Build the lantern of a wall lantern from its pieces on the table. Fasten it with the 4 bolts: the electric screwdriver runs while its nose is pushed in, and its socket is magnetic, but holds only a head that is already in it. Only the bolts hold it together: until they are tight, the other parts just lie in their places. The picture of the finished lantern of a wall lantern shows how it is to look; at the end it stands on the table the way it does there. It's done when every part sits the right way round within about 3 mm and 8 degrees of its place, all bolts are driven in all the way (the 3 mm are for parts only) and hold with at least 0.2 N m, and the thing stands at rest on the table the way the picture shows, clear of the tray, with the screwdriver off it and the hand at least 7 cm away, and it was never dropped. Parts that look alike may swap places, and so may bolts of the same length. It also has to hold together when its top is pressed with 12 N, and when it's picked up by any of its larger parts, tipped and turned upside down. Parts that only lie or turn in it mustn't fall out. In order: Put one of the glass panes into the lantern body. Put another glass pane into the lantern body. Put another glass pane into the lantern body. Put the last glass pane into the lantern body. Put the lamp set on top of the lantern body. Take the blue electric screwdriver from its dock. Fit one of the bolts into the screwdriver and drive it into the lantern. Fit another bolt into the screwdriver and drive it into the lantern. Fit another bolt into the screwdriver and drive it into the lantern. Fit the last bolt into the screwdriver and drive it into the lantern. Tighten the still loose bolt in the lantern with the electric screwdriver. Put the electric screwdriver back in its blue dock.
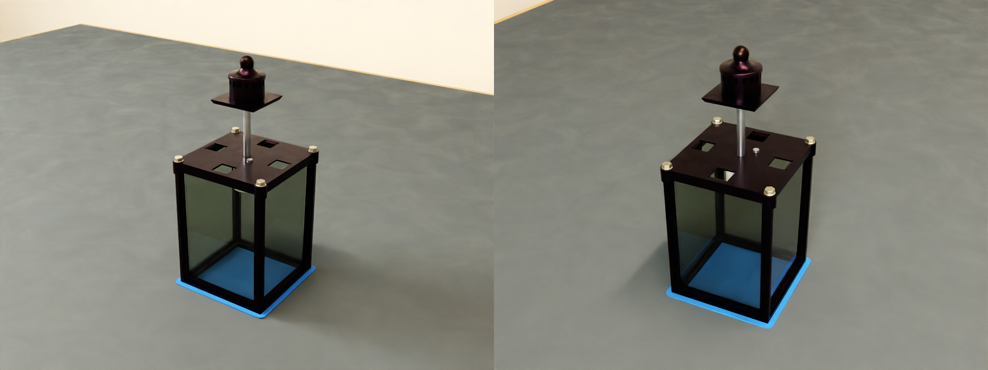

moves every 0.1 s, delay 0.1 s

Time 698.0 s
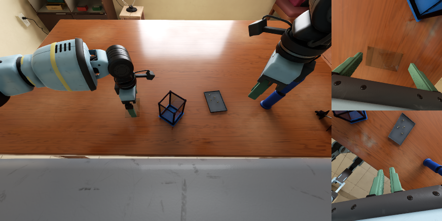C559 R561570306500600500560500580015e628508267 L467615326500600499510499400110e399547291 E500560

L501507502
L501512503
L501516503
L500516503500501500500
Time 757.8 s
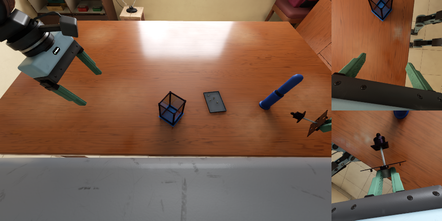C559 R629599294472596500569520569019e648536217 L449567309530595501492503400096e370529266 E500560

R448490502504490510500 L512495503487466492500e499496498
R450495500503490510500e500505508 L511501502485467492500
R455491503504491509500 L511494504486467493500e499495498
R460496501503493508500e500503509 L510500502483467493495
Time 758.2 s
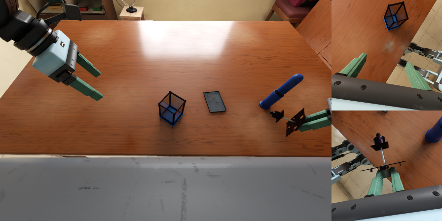C559 R607595294459591500555525580019e648536219 L455566310541591501541482411093e370530266 E500560

R463492503504494507500 L511495504483467492500e500497499
R462496502504493507500e500502513 L511500503481468492500
R458492506505492508500 L512495503481469492500e500497500
R453494507505492509500 L512500502479469492496
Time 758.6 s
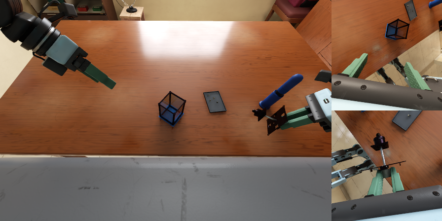C559 R590593294450586500543525586019e648536224 L459565312551586501573457448088e370530266 E500560

R452491511507492509500 L513496504480469492500
R451493512507491509500 L512498504478470492500
R450491514506491510500e494494536 L511497503477471492500
R450491516507492510500 L511497503477472492495
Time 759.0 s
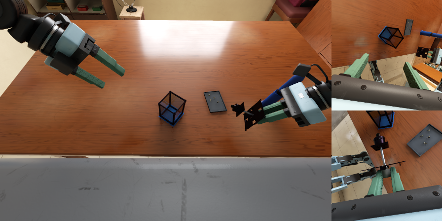C559 R569589298439579500529523593019e647535235 L465564313561579500579439501084e370529266 E500560

R451491518508493510500 L511496503476473492500
R451493518508492510500e486498540 L511497503475473492500
R452492521508493510500 L511496503474474492500
R453492522508494509500 L511496503473475492495e501497502
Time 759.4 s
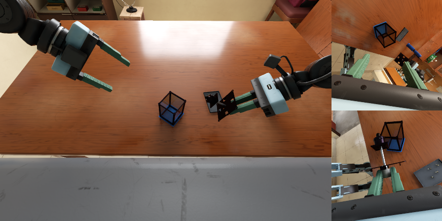C559 R548586305428569499514516598019e642534253 L469563314570571500560441554079e370530267 E500560

R454492522508494509500e479504538 L512496504473476492500
R455492520508494508500 L513496504473476493500e502499503
R457491518507496507500 L515496504472477492500
R460497512504497505500e478504528 L518505502472479493496
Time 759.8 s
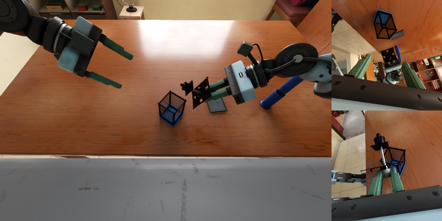C559 R527581314420560499503505600019e632534269 L475559316578563501527465590074e371527268 E500560

R463494509504498504500 L524506502477483494500
R469499504 L525511500483488495500
R476502501501500501500 L521513500491494497500
R484499501 L514507500
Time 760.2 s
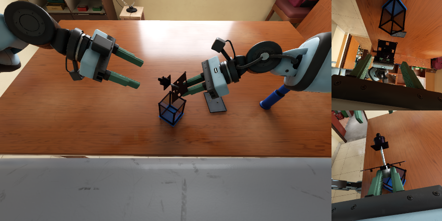C559 R511581317417555499499501600019e623536280 L484563317583555500501498600070e375529273 E500560

R493500501 L506504500500499500500
hold
hold
hold
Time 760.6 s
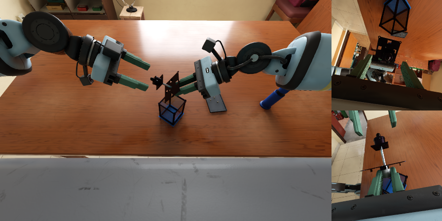C559 R507581318416555499499500600019e620536283 L488565317584554501498501600070e377530275 E500560

hold
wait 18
L503502500500501500492
L509506501
L514510501500500500483
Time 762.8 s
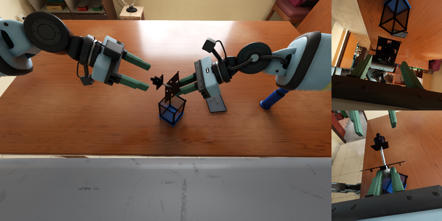C559 R507581318416555499499500600019e620536283 L489566317584554500499500600062e377530275 E500560

L517513500
L517512500501500500494
L515511500
L510507500
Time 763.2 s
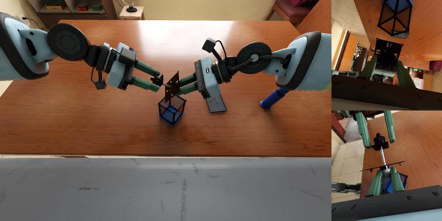C559 R507581318416555499499500600019e620536283 L496571317584555501499500600046e382531280 E500560

L504503500
hold
hold
L500500500500500500492
hold
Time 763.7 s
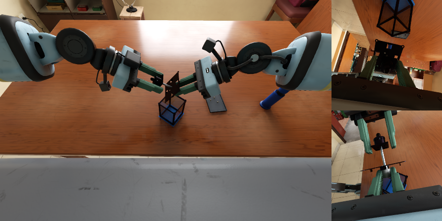C559 R507581318416555499499500600019e620536283 L498572317584555501499499600046e383532282 E500560

hold
hold
L500500500500500500484
hold
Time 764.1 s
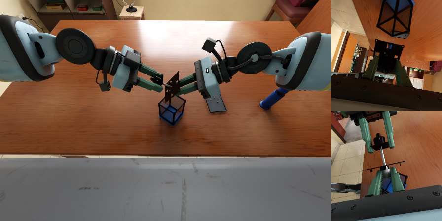C559 R507581317416555499499500600019e620536283 L497572317584555501499499600035e383532282 E500560

hold
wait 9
R500500500500500500517
hold
hold
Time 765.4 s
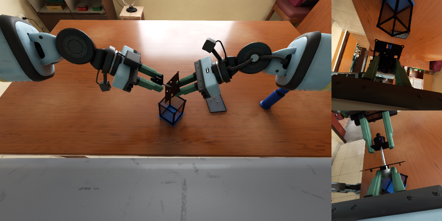C559 R507581317416555499499500600029e620536283 L498572317584555501499499600035e383531282 E500560

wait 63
R500499500 L499499500
R505496500 L494495501501501500500
R512491500 L487491502503503502500
R520487500 L487493504512508506500
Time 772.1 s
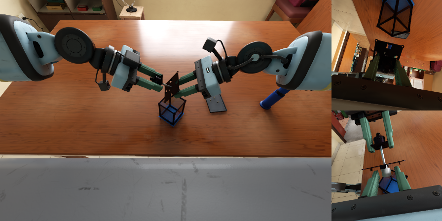C559 R508580317416555499499500600036e621535282 L497572317584555501500499600035e383531281 E500560

R526485499500500498500e516490484 L490499506521515511500
R535487495500500489500 L495504507525521515500e512485509
R543491491500500480500 L497505508525524516500
R548494489500500473500 L498504509525525516500
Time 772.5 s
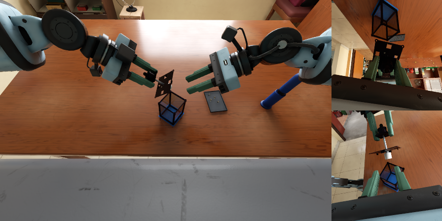C559 R519574316420560499499500600036e627529275 L492570319575567500522475594035e384527281 E500560

R551499486499500468500 L497509508523526516500
R552497486500500466500 L497506509522528516500
R553498486500500465500 L497505510520529516500e522487512
R551497487499500467500e497477495 L498505509518530516500
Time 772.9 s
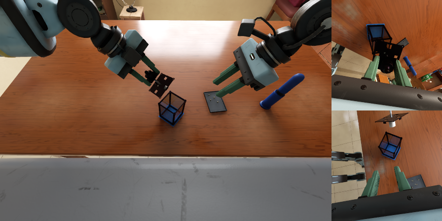C559 R541572311453588500499499600036e631517268 L491573323556583500563457564035e392523287 E500560

R546495489500500471500 L498505509516531516500e524489512
R535498491499500478500 L497508508513532516500
R523495495500500485500 L497501510513533515500
R513500496499500491500 L497507508510534516500
